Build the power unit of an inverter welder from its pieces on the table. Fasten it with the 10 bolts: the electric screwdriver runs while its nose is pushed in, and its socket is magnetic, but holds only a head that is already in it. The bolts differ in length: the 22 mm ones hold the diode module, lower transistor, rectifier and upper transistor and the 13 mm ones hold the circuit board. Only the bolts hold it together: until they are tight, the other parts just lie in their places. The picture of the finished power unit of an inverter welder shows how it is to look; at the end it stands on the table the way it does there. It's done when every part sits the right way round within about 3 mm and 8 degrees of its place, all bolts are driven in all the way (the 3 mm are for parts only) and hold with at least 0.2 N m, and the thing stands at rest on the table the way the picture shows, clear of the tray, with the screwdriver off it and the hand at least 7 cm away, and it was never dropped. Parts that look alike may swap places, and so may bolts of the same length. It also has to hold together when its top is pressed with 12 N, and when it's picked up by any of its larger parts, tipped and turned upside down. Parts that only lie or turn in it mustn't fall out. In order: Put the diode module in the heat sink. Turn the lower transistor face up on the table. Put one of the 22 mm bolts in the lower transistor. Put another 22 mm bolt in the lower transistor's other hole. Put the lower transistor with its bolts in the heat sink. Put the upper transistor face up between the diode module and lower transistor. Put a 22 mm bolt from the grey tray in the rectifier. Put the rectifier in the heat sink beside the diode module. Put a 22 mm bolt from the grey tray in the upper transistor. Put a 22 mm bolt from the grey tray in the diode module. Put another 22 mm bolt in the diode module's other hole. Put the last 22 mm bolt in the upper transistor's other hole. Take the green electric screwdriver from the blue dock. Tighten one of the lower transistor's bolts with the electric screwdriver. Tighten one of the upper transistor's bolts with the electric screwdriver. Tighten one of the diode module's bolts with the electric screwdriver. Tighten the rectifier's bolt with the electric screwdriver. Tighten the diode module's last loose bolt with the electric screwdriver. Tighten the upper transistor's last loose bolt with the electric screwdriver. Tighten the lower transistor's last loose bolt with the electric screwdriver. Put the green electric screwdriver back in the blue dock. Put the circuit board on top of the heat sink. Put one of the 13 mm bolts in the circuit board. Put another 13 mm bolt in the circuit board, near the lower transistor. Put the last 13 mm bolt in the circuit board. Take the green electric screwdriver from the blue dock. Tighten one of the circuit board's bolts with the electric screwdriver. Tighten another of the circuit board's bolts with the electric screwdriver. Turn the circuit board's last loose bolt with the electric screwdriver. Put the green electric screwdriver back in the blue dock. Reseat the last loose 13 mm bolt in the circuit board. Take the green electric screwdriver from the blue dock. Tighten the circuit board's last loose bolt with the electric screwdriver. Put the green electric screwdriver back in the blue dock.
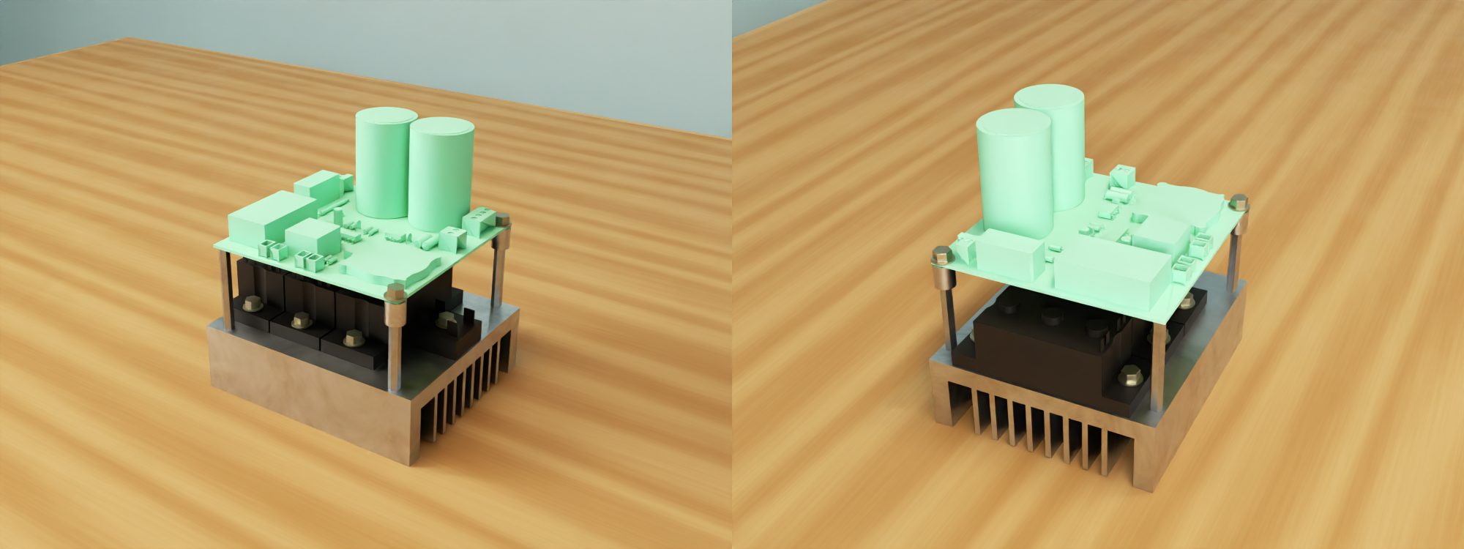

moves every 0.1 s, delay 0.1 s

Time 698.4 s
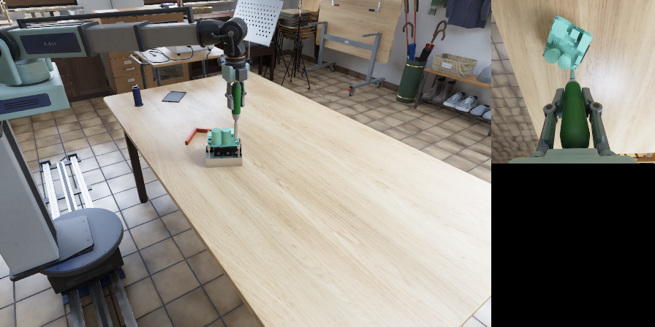C533 R497603497499600499584501555030e471547503

hold
hold
hold
hold
hold
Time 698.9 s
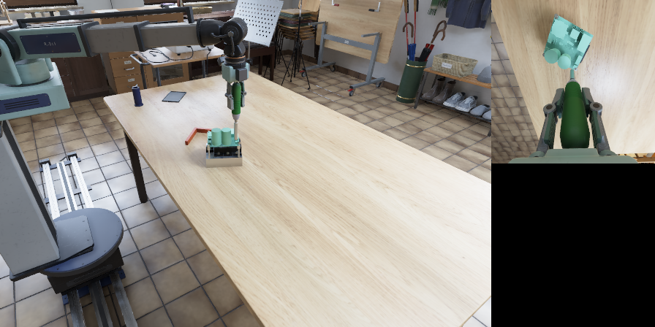C533 R497603497499600499584501555030e471547503

hold
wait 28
R500496500
R500486500
R499474500
R497461503
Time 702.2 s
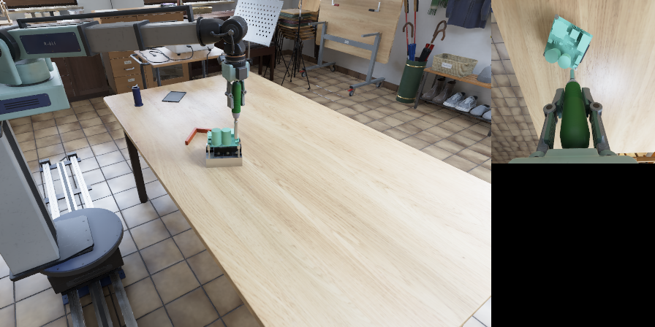C533 R498601497499600499584501555030e471546503

R494453508
R486450516
R479450523
R471457530
R466464537
